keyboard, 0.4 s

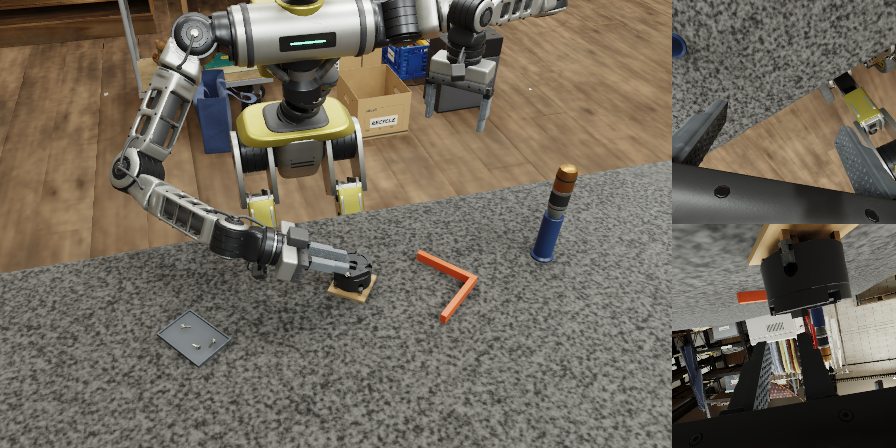R 14 746 789, 93 35 9, -10 1 99, 24. L 238 573 1019, 0 100 0, -86 0 51, 96. Base. Camera 842, 0 64 77, 100 -1 0

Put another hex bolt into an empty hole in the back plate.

R> a23 r18 s11 k4 q5 j5
